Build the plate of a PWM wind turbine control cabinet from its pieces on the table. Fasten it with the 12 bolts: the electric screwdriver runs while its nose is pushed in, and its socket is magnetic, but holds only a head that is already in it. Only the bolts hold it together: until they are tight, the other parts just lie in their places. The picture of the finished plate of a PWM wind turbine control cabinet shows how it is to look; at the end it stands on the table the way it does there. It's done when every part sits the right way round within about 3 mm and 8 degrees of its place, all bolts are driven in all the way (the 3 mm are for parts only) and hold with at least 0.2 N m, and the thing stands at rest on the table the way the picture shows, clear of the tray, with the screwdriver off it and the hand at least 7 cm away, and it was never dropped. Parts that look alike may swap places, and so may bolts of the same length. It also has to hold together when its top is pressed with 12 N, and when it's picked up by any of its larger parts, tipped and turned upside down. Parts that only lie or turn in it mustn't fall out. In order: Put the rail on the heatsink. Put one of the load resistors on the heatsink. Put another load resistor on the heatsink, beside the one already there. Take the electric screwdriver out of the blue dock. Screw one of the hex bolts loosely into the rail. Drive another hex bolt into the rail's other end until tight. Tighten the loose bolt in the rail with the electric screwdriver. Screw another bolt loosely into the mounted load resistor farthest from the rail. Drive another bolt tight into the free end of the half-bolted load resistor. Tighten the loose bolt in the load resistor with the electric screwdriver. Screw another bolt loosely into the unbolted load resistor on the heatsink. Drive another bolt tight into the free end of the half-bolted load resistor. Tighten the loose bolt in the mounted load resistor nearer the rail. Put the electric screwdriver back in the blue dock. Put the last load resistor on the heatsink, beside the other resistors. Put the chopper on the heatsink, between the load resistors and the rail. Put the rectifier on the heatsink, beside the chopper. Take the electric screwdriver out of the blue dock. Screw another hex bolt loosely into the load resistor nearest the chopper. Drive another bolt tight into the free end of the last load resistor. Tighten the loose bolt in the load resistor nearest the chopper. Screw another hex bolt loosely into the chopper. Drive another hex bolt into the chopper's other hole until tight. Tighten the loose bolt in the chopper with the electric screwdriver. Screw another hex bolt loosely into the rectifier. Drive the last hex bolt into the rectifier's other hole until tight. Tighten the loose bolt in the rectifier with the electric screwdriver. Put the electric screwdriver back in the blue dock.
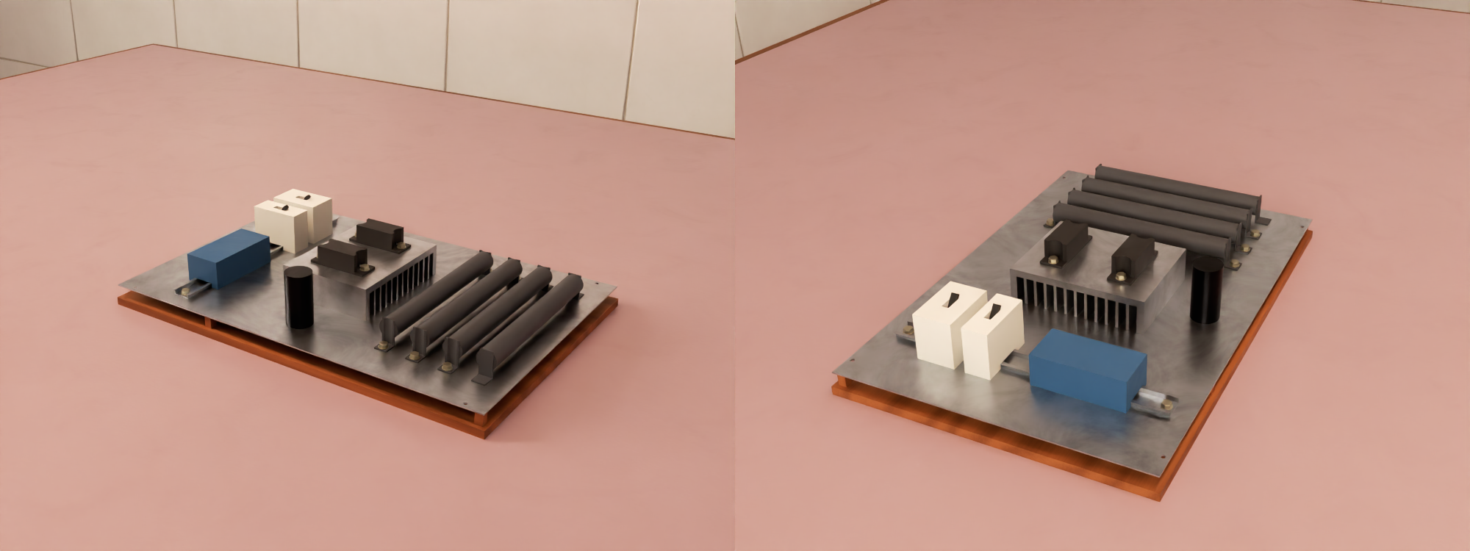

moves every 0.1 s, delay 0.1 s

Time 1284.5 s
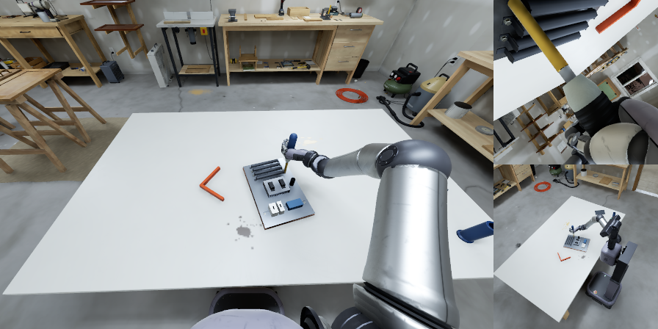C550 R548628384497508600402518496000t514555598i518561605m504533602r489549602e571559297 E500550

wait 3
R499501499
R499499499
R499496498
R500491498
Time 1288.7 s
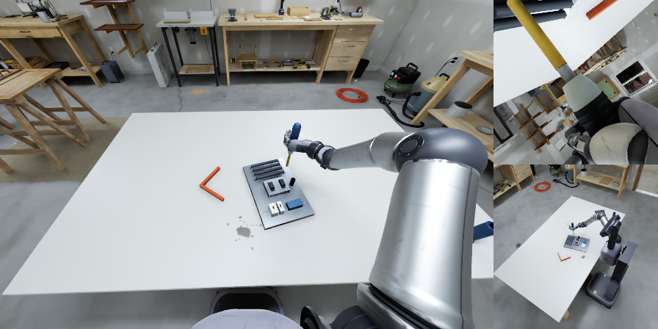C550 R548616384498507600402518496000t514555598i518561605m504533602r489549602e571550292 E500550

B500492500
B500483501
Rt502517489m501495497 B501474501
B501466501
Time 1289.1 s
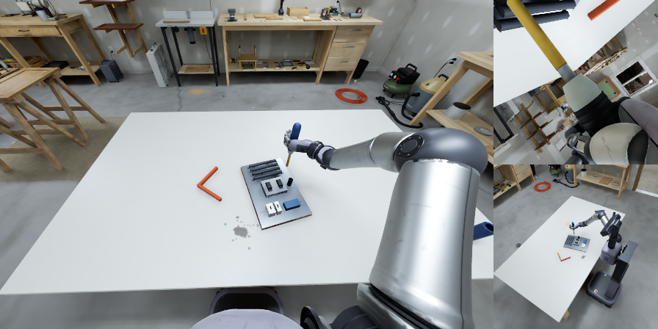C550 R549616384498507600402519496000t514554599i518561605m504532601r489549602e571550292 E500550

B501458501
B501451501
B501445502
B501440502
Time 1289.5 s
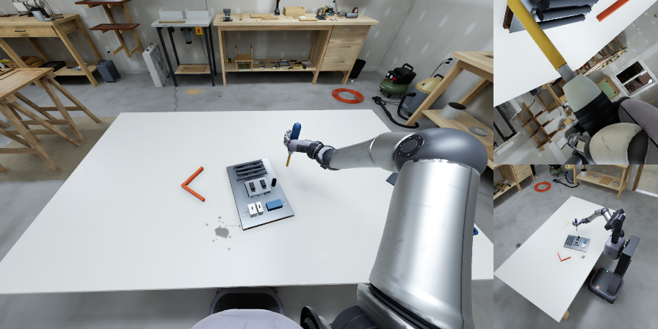C550 R548616384498507600402518496000t514555598i518561605m504532601r489549602e569550292 E500550

B502436502
B502433502
Rm501495498 B502431502
B502430502
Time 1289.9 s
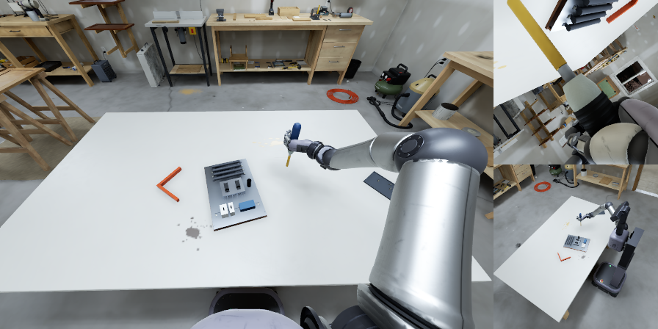C550 R548616384498507600402518496000t514555598i518561605m504532601r489549602e567550292 E500550

B502431502
Rm501494496 B501432502
B501435502
B502438502
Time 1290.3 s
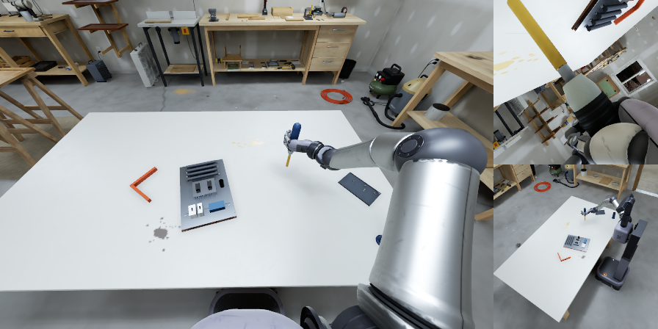C550 R548617383498507600402518496000t514555598i518561605m504533602r489549602e567550292 E500550

B502443502
Rm501495497 B501449502
R498498499 B501456501
B501463501
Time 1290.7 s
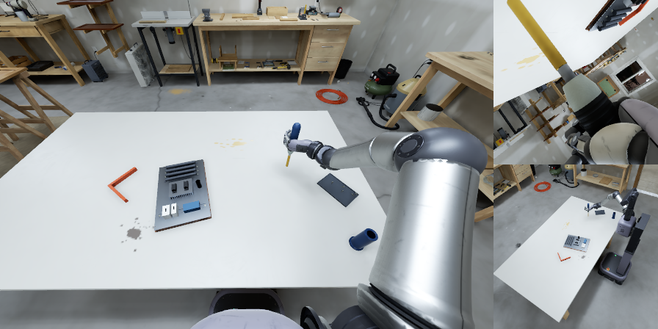C550 R548617383498507600402518496000t514555598i518561605m504533601r489549602e568550292 E500550

B500471501
B500479501
Rm501495498 B500488500
hold
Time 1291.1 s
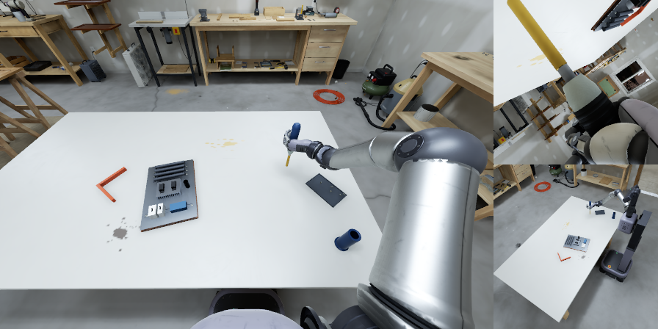C550 R547616384497507600402518496000t514555598i518561605m504532601r489549602e569550292 E500550

hold
Rm501494496
hold
hold
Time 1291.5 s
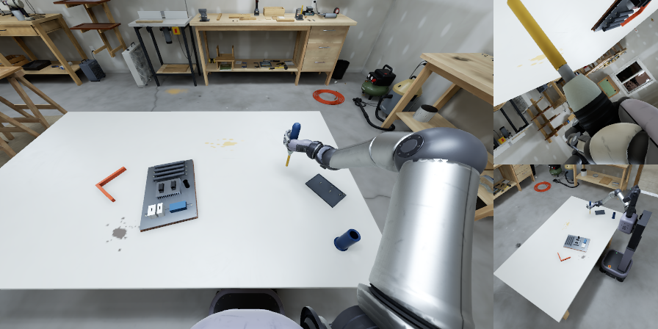C550 R548616384498507600402518496000t514555598i518561605m504533602r489549602e571550292 E500550

hold
hold
hold
hold
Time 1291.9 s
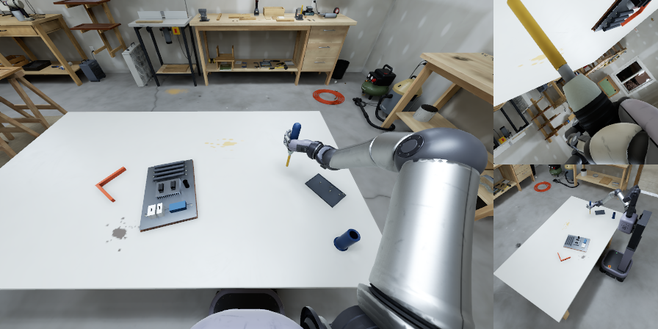C550 R548616384498507600402518496000t514555598i518561605m504533601r489549602e571550292 E500550

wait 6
Rm501495498
R500499498
R505500494498500499500
R511502489496499498500m501494496
R521505481494499496500
R530507474492498495500
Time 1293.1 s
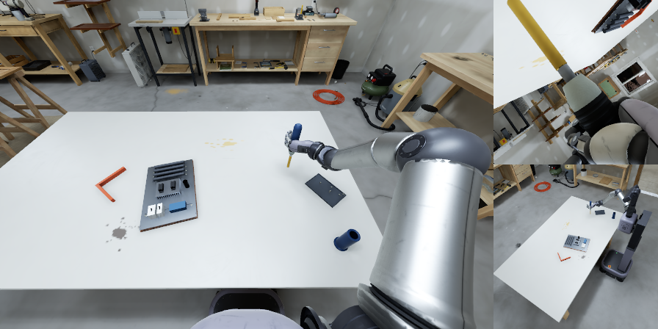C550 R550617382497508600402519496000t514555598i518561605m504533602r489549602e571550292 E500550

R538510468489497493500
R544511464488497492500
R547513461487497492500
R548514460487497492500
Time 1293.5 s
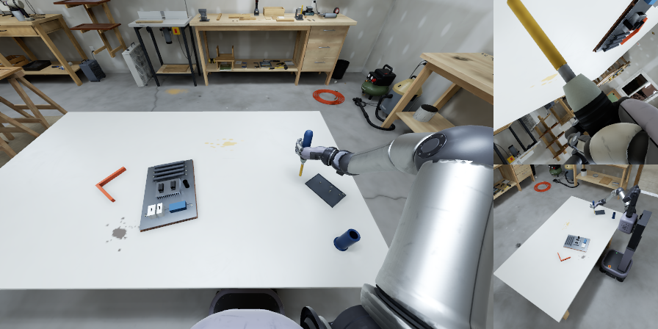C550 R560621373495518598404525491000t514555598i518561605m504533601r489549602e574546288 E500550

R548514460487497492500
R548513460486497491500
R547512461487497491500
R545511462487497492500t503516489
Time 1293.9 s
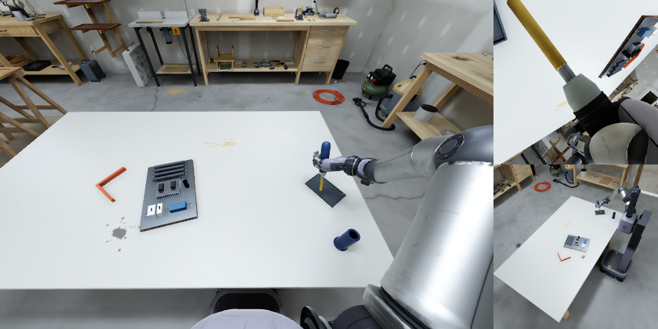C550 R576626361495532595406531484000t514555598i518561605m504533601r489549602e577543285 E500550

R538510467489498493500
R531508474491498494500t502516490m501495498
R520505482494499496500t502514491i499493499
R511502490496499497500m501495497
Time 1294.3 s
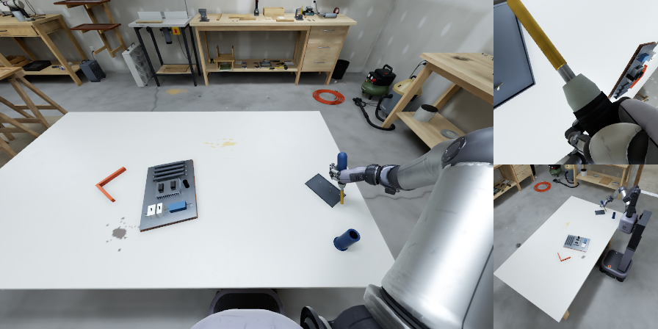C550 R589630350495544590410536477000t514556598i518561605m504533602r489549602e577543284 E500550

R505500494t502516490m501494496
Rt502515490
hold
Rt502516490
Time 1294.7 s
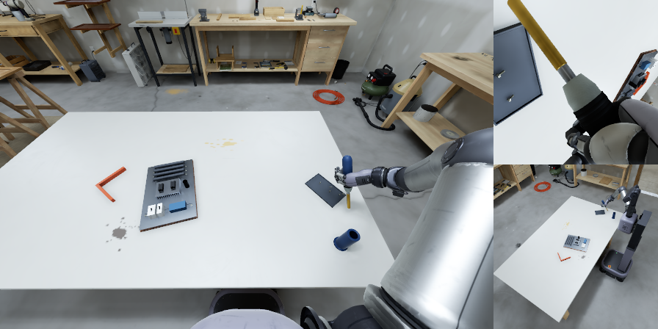C550 R592631348495547588411538475000t514555598i517561605m504533601r489549602e578543284 E500550

Rt502514491
hold
Rt502516490
Rt502515490
hold
hold
Rt502514491
hold
hold
Rt501514491
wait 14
Rt501514492
hold
R499498500t501515491
R498498502500500501500t502517489i501494499m501495498
R499498505503499503500t502518488
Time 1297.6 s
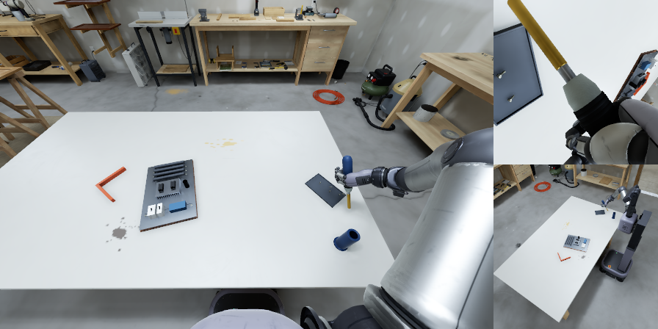C550 R592631348495547588411538475000t513553599i517561605m504533601r489549602e578543284 E500550

R500499509505498505500
R501499515509496508500t501515490m501494496
R503498519513494511500t501513491m501493495
R504498523515493513500t501513492
